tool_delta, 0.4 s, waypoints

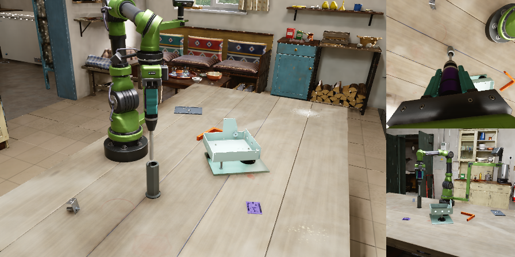R -106 305 817, 0 100 -1, -21 1 98, 37. Camera 1361, 2 41 91, 100 -4 0

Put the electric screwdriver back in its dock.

R499500511500500500463
